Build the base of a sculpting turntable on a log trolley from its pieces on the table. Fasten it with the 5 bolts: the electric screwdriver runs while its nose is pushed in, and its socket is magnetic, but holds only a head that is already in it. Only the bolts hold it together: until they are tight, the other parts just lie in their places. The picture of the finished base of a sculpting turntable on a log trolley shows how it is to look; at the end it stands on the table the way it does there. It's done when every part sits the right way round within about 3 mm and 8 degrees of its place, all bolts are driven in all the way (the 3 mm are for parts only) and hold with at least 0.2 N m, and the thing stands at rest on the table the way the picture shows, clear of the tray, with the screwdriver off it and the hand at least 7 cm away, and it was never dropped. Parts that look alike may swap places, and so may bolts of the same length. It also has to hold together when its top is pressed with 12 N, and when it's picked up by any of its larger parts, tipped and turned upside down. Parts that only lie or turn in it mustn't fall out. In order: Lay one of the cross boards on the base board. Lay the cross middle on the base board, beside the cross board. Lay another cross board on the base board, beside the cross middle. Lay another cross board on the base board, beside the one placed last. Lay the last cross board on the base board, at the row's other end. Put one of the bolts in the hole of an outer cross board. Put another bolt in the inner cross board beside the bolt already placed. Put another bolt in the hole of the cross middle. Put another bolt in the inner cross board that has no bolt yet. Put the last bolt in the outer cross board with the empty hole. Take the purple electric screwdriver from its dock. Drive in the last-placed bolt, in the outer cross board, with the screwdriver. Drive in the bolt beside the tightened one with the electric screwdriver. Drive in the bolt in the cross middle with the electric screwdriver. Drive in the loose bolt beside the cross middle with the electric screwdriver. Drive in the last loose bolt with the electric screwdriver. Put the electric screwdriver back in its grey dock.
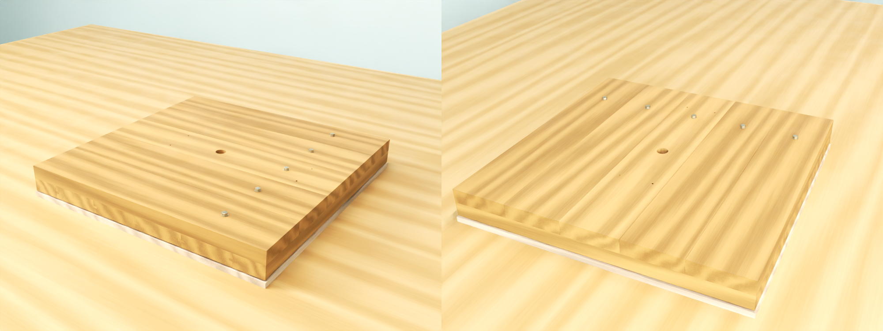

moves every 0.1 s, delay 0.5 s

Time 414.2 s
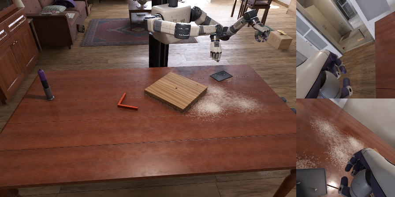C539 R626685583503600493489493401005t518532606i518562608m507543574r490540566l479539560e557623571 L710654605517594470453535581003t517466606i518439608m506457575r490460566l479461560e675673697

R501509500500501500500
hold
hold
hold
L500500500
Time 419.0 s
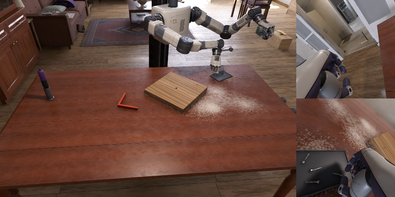C539 R631712588500600500484500401004t518533606i518561608m507543573r490540564l479539558e563649577 L716650606518593468456537582003t517466606i518439608m506457575r490460566l479461560e676671697

R500507500m500500502r500500501e497512501 L500500500
R500504499500500499500
hold
R500502500
Rt499499501
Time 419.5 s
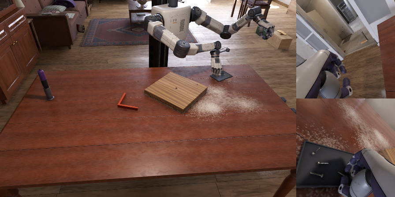C539 R633716587500600500508500400003t518534606i518560608m507543573r490541565l478539559e558654574 L716650606518593468456537582003t517466606i518439608m506457575r490460566l479461560e676671697

hold
hold
hold
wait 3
Rt500498502
hold
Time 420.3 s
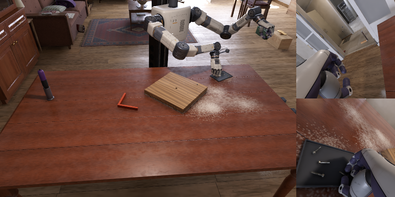C539 R633717587501600500508500400003t518534606i518560608m507543575r490540566l478539559e557658574 L716650606518593468456537582003t517466606i518439608m506457575r490460566l479461560e677671697

Rt500499501
Rt500502499i500497499m500500499
R500503501t501505498i501495498m500500497r500500497l501500498
Rt500506497i501494497m500500497
R500499500m500500497r500500497l501501497
R500502497i500498499m500500497r500500497
R500502495t500499501i500501501m500500497l500500498
R500504494t500498502i500501502m500500497r500500497l500500498
R500503493t500497503i499503503r500501498
R500502493m500501501r500501501l500500501
R500503492i499504502m500500503r500500503l500500503
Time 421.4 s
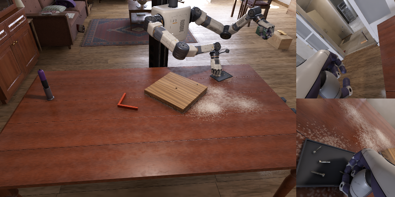C539 R633717587501600500508500400000t518540603i519555605m507543571r490540563l479540557e557658575 L716650606518593468456537582003t517466606i518439608m506457575r490460566l479461560e677671697

Rm499500504r500499504
Rm499500503l500499503
R500503498m500500502r500500502
Rm500500502
hold
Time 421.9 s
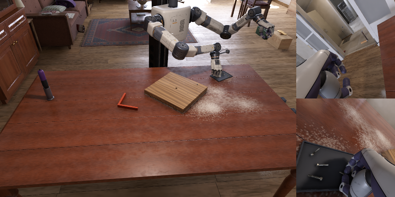C539 R633717585501600500508500400000t518537605i519555606m507543568r490541560l479540554e556658574 L716650607518593468456537582003t517466606i518439608m506457575r490460566l479461560e677671697

Re490546515
hold
Rt500499500m500500501r500500502l500500501
Ri500501502
hold
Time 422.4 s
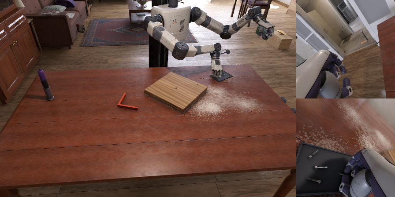C539 R633717584501600500508500400000t518537606i519556606m506543572r490540564l479539558e556658574 L716650606518593468456537582003t517466606i518439608m506457575r490460566l479461560e677671697

Ri499502502
Rt500499501
Ri499503502
Ri499503503
Rt500498501
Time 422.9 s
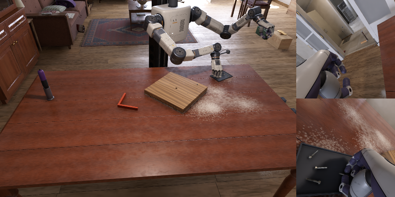C539 R633717583501600500508500400000t518537606i519557606m506543574r490540566l479539559e553669577 L716650606518593468456537582003t517466606i518439608m506457575r490460566l479461560e676671697

Rt500497501i499505503
R499502499t500497501
R499500499t500496501i499507503
R499498499500498501500t500497501
R500497500500494501500t500499500i499505502
R500497500500489500500t500501500
R500498501500486500500
R500499501500486500500i500497499
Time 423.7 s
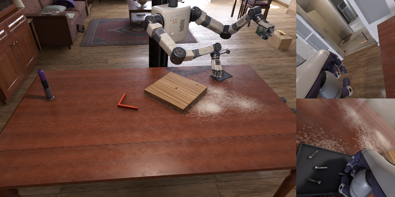C539 R633717583501600500508500400001t518535606i519558607m506543574r490540566l478539559e553669577 L716650606518593468456537582003t517466606i518439608m506457575r490460566l479461560e676671697

R500501500500489500500i501496498
R500503500501493500500
R500504500
R500504500
R501503500
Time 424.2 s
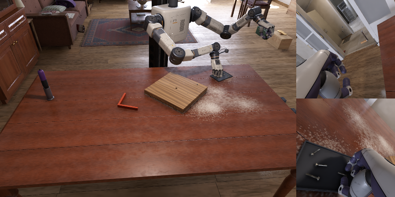C539 R633716583500600500520500402006t518533607i517564610m506543574r490540566l478539559e551668575 L716650606518593468456537582003t517466606i518439608m506457575r490460566l479461560e676671697

Rt500499499
Rt500502498i500497499m500500499r500500499l500500499
Rt501504498i501495498m500500497r500500497l501500497
Rm500500497
Ri500498500m500500497r500500497l501501497
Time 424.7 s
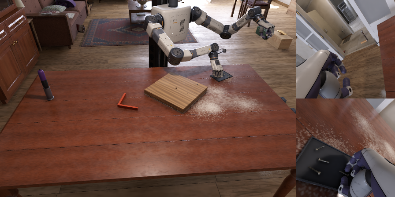C539 R633717584500600500531500405004t518533607i518560608m506543574r490540566l478539559e549668573 L716650606518593468456537582003t517466606i518439608m506457575r490460566l479461560e676671697

Rt500500501i499501501m500500497r500500497
Rt500497502i499505502m500500502r500500502l499500503
Ri499506503m500499503r500500502l500499504
Ri499506502m500499503
Rt499498501i499505502m500500502r499500502
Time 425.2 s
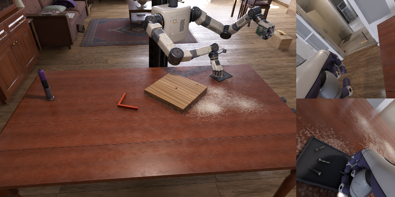C539 R633717584500600501531500405000t518536605i519556606m506543571r490540564l479539557e549668573 L716650606518593468456537582003t517466606i518439608m506457575r490460566l479461560e676671697

R500501499t499500501i499501502m500501502
Rt500502499i500499500r500500501
R499501500t501505498i501496499m500501498r500500498l500501498
R499501500t501506497i501494498m500500497r500500497l501500497
Rt500504499i500496499m500500497r500500497l501500497
